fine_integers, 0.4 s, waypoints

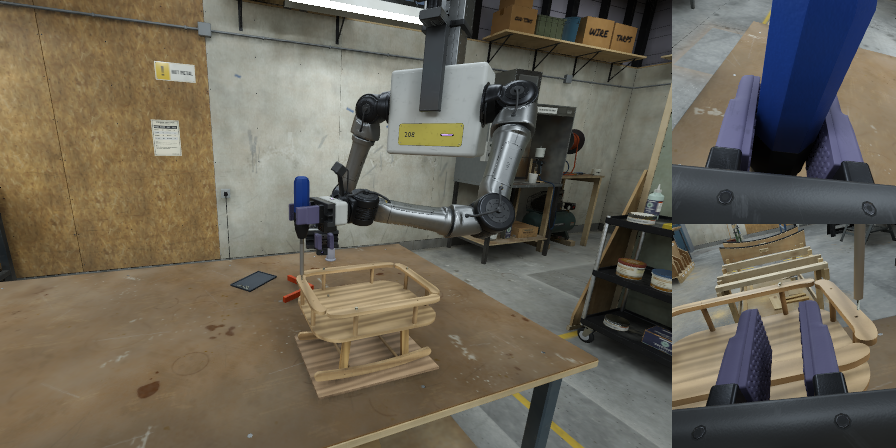R 471 -142 252, 72 67 17, 68 -73 0, 22. L 618 -118 361, 88 -47 -1, -47 -88 0, 32. Base. Camera 1154 319 519, -82 -51 -25, -54 84 3
47117,-14184,25247,-16087,-6359,-19112,2193,61802,-11814,36101,19564,-4918,19427,3177,0,0,0

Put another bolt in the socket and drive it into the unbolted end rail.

47156,-14222,25263,-16051,-6437,-18989,2193,61526,-11753,35901,19614,-4903,19445,2049,-4,-12,-1
